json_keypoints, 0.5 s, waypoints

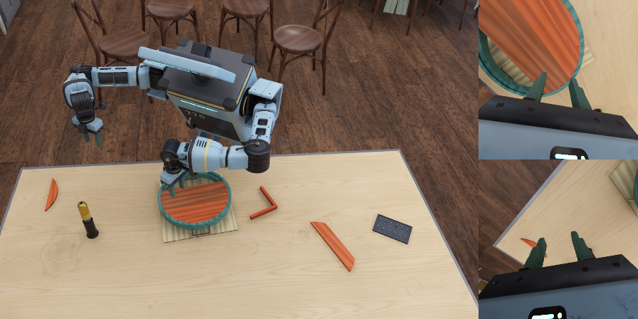R 460 -340 257, 0 0 -100, 0 100 0, 49. L 491 65 184, 1 3 -100, 98 -20 0, 44. Base. Camera 1421 709 1495, -65 -27 -71, -41 91 3
{"right": {"points": [460.3, -339.7, 376.6, 460.0, -374.6, 256.6, 460.1, -305.4, 256.5]}, "left": {"points": [489.8, 61.5, 303.9, 522.1, 58.8, 184.0, 459.2, 71.9, 184.0]}, "base": [0.0, 0.0, 0.000]}

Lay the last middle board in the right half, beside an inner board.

{"right": {"points": [460.4, -339.6, 376.4, 460.1, -374.6, 256.5, 460.1, -305.4, 256.3]}, "left": {"points": [455.8, 247.2, 272.5, 498.3, 235.0, 152.4, 414.0, 264.3, 152.7]}}
